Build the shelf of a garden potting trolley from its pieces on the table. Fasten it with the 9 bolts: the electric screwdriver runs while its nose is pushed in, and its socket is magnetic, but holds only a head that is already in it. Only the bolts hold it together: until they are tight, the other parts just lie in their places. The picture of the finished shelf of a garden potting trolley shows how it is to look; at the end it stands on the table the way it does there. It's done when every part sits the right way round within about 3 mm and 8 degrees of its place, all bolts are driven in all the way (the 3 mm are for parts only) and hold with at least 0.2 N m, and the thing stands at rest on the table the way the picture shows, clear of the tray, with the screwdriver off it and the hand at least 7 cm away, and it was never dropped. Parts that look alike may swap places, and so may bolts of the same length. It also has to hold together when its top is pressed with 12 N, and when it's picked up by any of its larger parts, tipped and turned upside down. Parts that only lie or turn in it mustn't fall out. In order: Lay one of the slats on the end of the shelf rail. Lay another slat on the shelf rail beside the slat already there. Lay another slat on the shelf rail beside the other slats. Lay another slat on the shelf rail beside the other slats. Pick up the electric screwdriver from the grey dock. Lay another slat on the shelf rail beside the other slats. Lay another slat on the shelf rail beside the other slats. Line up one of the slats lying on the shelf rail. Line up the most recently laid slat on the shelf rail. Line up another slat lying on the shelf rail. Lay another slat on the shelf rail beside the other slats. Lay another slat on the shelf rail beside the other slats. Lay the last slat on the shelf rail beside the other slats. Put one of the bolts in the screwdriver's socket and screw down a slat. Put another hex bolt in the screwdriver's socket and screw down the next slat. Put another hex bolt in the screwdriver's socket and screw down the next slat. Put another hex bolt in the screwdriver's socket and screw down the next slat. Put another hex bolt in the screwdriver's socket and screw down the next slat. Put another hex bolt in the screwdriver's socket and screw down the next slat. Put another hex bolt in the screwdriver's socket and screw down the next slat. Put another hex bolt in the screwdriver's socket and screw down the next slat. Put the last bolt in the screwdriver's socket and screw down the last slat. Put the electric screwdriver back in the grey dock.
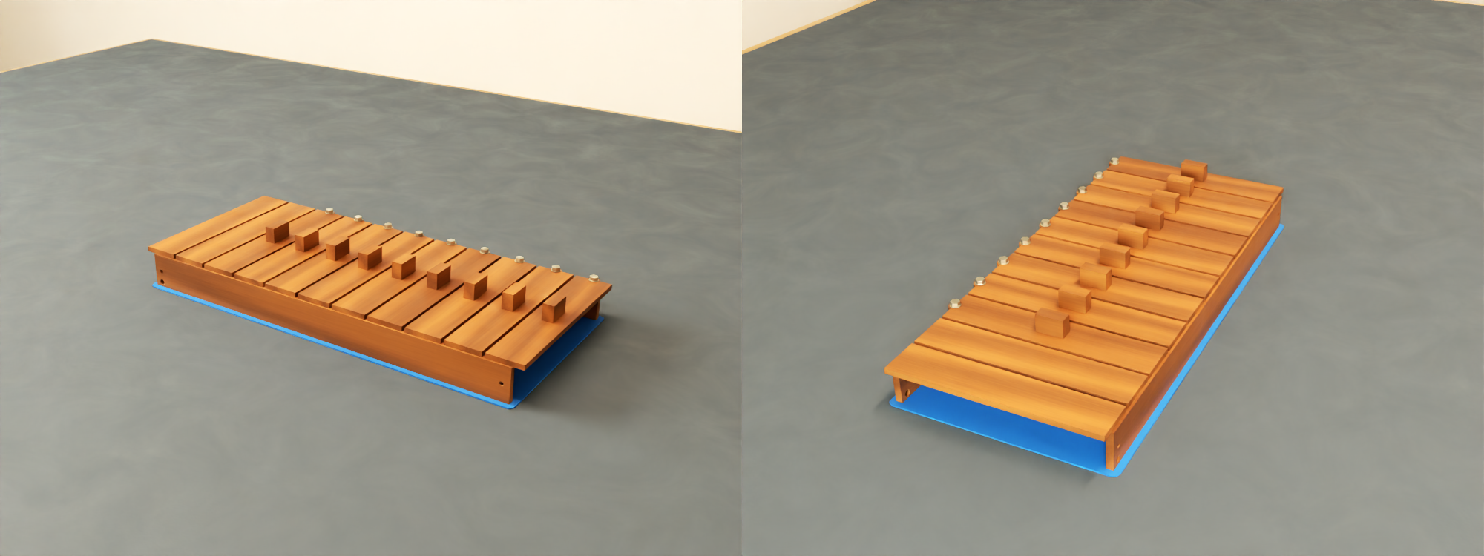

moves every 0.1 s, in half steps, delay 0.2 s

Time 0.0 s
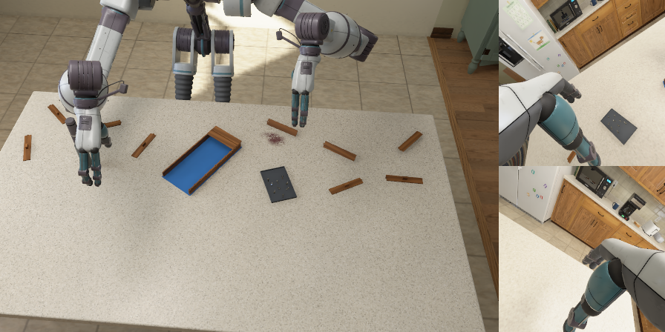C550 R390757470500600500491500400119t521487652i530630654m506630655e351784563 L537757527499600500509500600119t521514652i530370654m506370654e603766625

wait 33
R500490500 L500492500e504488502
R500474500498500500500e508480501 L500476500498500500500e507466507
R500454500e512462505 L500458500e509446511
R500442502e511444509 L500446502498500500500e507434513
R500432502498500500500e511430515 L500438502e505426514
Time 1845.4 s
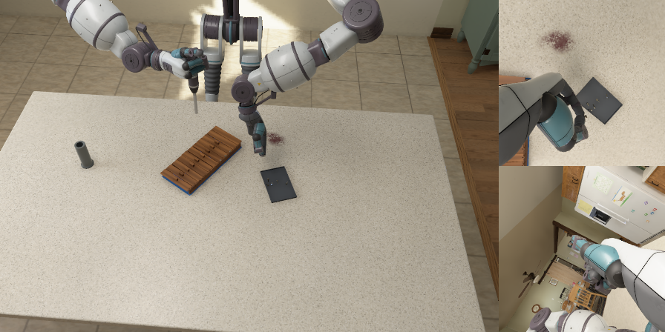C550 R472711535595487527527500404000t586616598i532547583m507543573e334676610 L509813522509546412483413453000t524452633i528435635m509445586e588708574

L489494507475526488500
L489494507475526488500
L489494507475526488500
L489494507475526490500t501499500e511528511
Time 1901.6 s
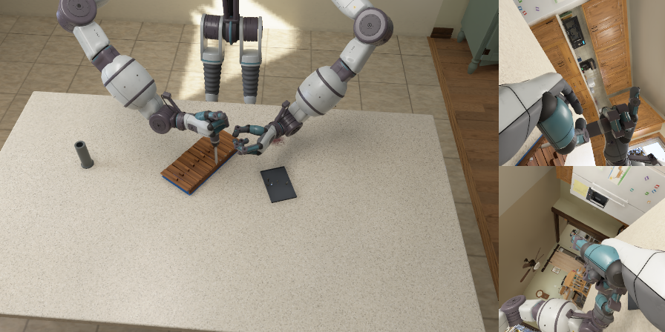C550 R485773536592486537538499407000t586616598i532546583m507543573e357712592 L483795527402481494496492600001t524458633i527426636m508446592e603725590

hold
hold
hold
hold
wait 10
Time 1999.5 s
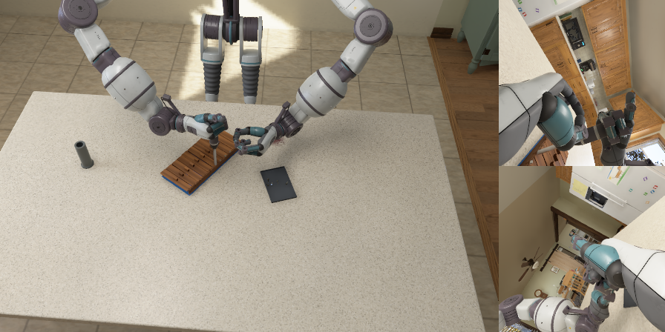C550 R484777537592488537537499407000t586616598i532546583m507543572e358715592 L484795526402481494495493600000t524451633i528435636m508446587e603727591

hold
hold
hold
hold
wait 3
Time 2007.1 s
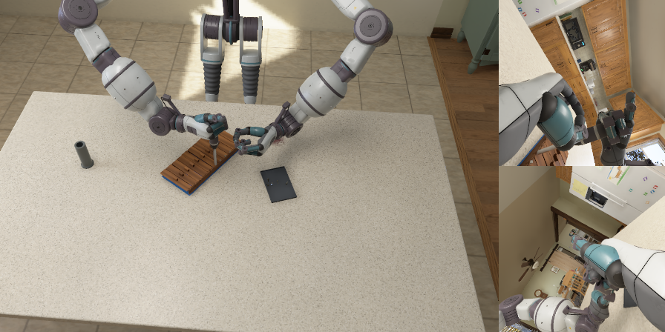C550 R484777537592488537537499407000t586616598i532546583m507543572e358715592 L484795526402481494495493600000t524451633i528435636m508446587e603727591

hold
hold
hold
hold
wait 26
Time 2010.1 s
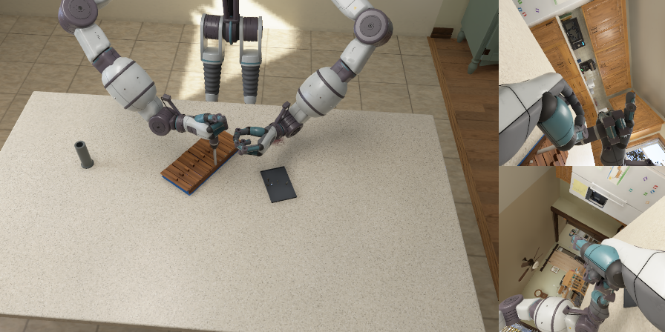C550 R484777537592488537537499407000t586616598i532546583m507543572e358715592 L484795526402481494495493600000t524451633i528435636m508446587e603727591

hold
hold
hold
hold
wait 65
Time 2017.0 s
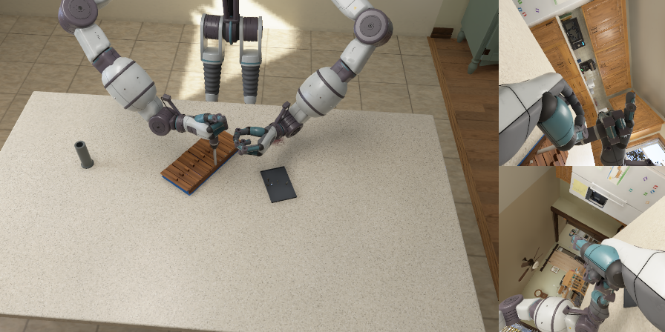C550 R484777537592488537537499407000t586616598i532546583m507543572e358715592 L484795526402481494495493600000t524451633i528435636m508446587e603727591

hold
hold
hold
hold
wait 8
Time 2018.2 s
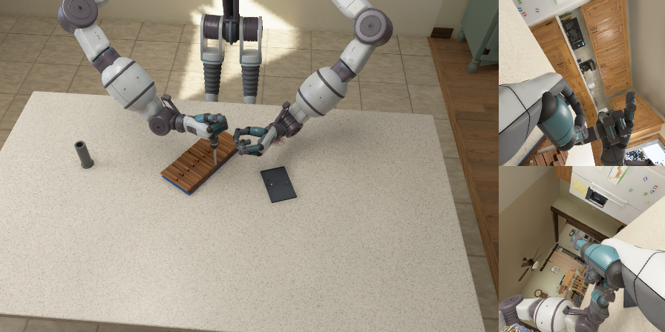C550 R484777537592488537537499407000t586616598i532546583m507543572e358715592 L484795526402481494495493600000t524451633i528435636m508446587e603727591

hold
hold
hold
hold
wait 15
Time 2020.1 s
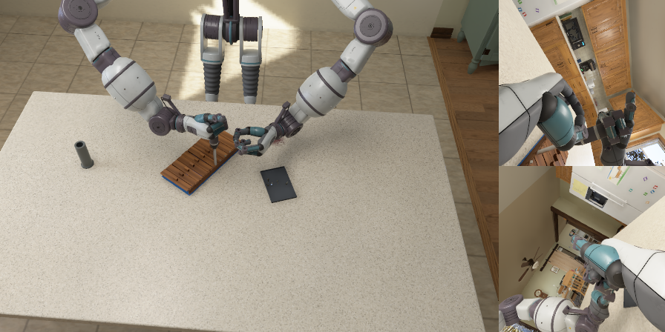C550 R484777537592488537537499407000t586616598i532546583m507543572e358715592 L484795526402481494495493600000t524451633i528435636m508446587e603727591

hold
hold
hold
hold
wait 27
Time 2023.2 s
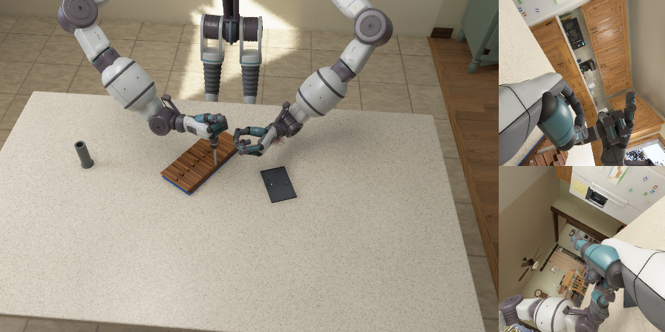C550 R484777537592488537537499407000t586616598i532546583m507543572e358715592 L484795526402481494495493600000t524451633i528435636m508446587e603727591

hold
hold
hold
hold
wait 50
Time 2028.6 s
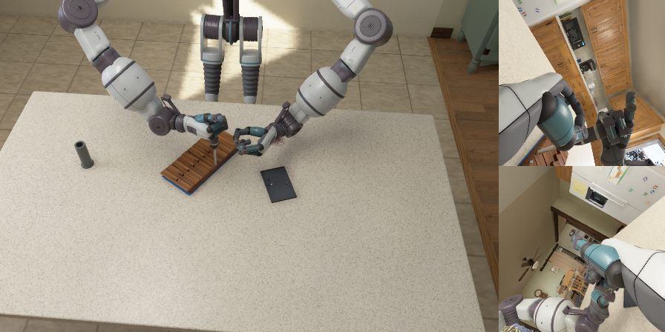C550 R484777537592488537537499407000t586616598i532546583m507543572e358715592 L484795526402481494495493600000t524451633i528435636m508446587e603727591

hold
hold
hold
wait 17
Le511516517
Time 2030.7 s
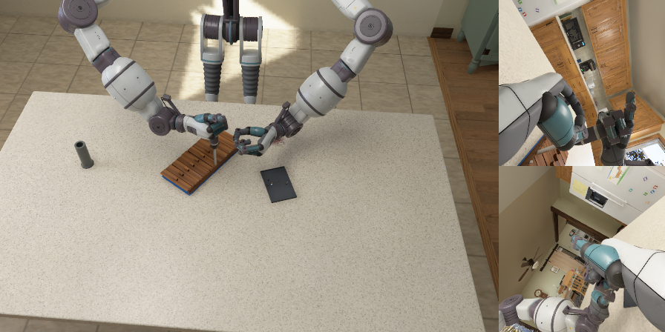C550 R484777537592488537537499407000t586616598i532546583m507543572e358715592 L484795526402481494495493600000t524451633i528435636m508446587e603727591

Le519528531
Le519532535
Le519530533
Le517530533
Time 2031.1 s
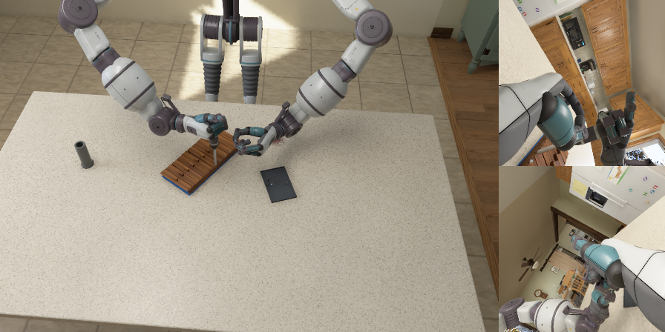C550 R484777537592488537537499407000t586616598i532546583m507543572e358715592 L483795526402480494495493600000t524451633i528435636m508446587e605730594

Le515530533
L500498500e513528531
R498502500500500498500 L500502502500500498500e511526529
R498504498502500496500 L503504506497502494500
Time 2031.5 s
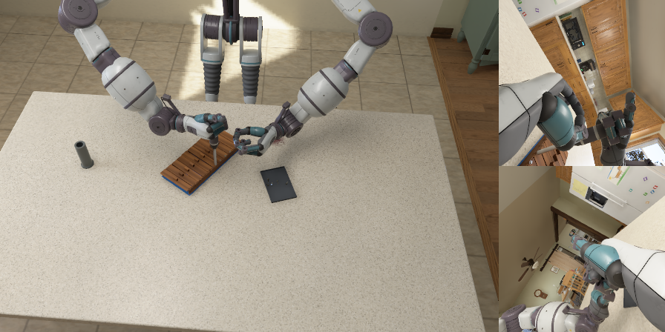C550 R484777537592488537537499407000t586616598i532546583m507543572e357714592 L484794526402481494495493600000t524451633i528435636m508446587e609736601

R498504496 L505506512495504488500e513500515
R498508498502498496500 L506516520492508481500
R498508498503498494500 L508518525490512475500
L511518529488514471500
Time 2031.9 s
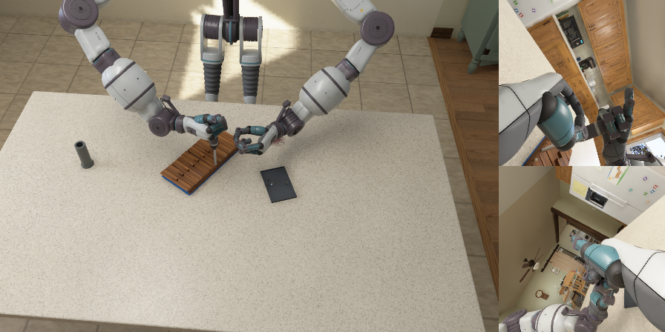C550 R483777536592486537537499407000t586616598i532546583m507543572e358715592 L484796528401487497497495600000t524451633i528435636m508446587e611739606

L511520531489514469500
L509520533489514467500
L509518531487516467500
R500504500 L507518532487516469500
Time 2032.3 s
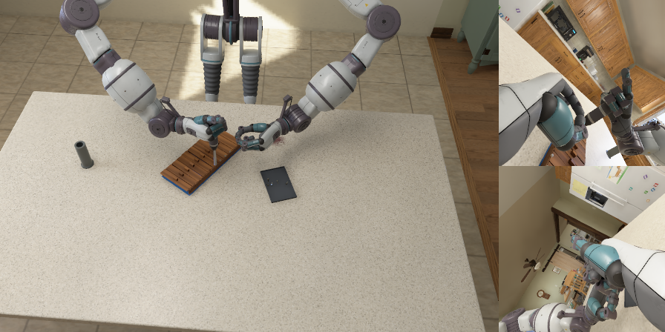C550 R483778536591485538538499408000t586616598i532546583m507543572e358716592 L486801535401509506507503600000t524451633i528435636m508446587e616734607

L507520532487516469500
R500506500 L507518532487516467500
L505518534487514467500
L505520536489514469500
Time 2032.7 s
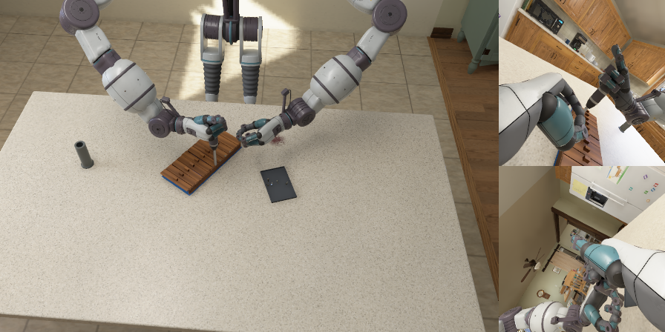C550 R483778536591485538538499408000t586616598i532546583m507543572e358716592 L488807543407533515519510598000t524451633i528435636m508446587e620728608

L505520534489516469500
L498518528487516467500
L492518525487514467500
L484516521487514469500
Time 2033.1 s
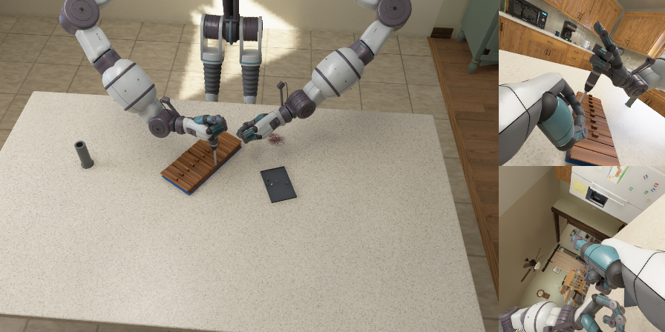C550 R483778536591486538538499408000t586616598i532546583m507543572e358716592 L489812551420556520532513594000t524451633i528435636m508446587e623724611

L475514514487516469500
L466512507489516467500e483548509
R500506498 L462510501489514467500
L456510500487514469500
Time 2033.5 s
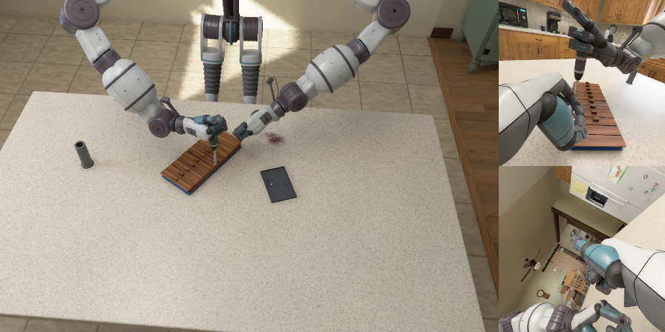C550 R483778536591486538538499408000t586616598i532546583m507543572e358716592 L486817555438575522546512588000t524451633i528435636m508446587e623730614

L453510494485514469500
L451510494487514469500
Ri500501495 L451512496487512469500
L454514498487512469500
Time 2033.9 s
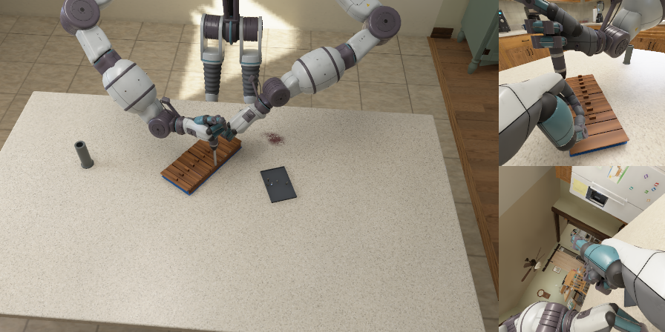C550 R483778536591485538538499408000t586616598i532546582m507543572e359716592 L477820555460589520557507582000t524451633i528435636m508446587e616739611

R500506500 L462518497490510475500
L476526496495508484500
L488536499497504492500
L496534500
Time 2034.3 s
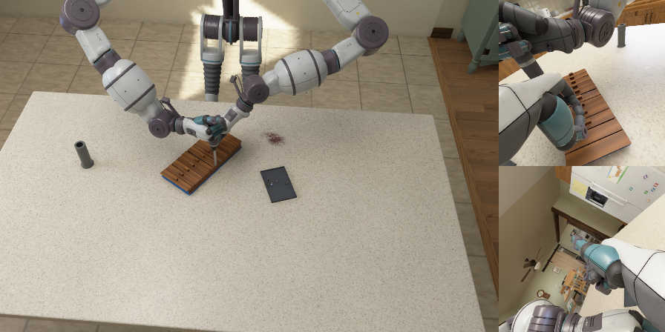C550 R483778536591485538538499408000t586616598i532546582m507543572e359716592 L469824554480597515565502576000t524451633i528435636m508446587e605743602

L500526500
L502516498
L500510500
L500510500500500498500
